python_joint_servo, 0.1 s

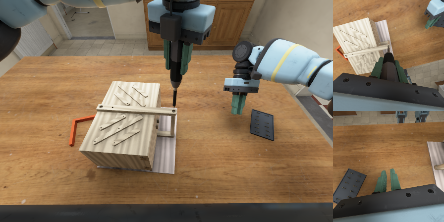R joints 113 30 -101 57 116 -110 19, 518 -271 130, -62 6 -78, -10 98 16, 12. L joints 135 6 -83 79 -73 102 45, 481 -27 353, 0 0 -100, -51 -86 0, 29. Torso joints 407. Base. Camera 189 -1 546, 62 0 -78, -1 -100 0
right.servo_j([1.978, 0.522, -1.769, 0.994, 2.019, -1.926, 0.335])
right.gripper.move(0.012)
left.servo_j([2.363, 0.100, -1.455, 1.372, -1.277, 1.776, 0.780])
left.gripper.move(0.029)
torso.move(0.407)
base.move(0.000, 0.000, 0.000)

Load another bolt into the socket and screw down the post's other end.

right.servo_j([1.988, 0.561, -1.798, 1.039, 1.945, -1.860, 0.176])
left.servo_j([2.358, 0.101, -1.457, 1.373, -1.279, 1.772, 0.780])
left.gripper.move(0.000)
torso.move(0.409)
